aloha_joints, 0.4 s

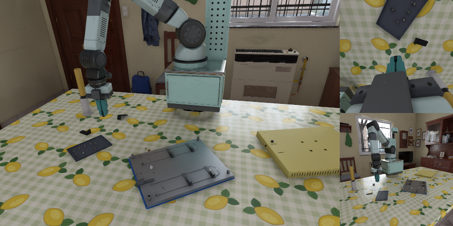R joints 68 47 24 117 -45 25 -22, 275 -348 861, 0 0 -100, 21 -98 0, 7. Camera 1001 154 1282, -85 -25 -46, -26 96 -4
[1.192, 0.814, 0.415, 2.050, -0.777, 0.439, -0.383, 0.07]

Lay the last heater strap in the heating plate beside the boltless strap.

[0.896, 0.809, 0.326, 2.000, -0.605, 0.425, 0.047, 0.00]
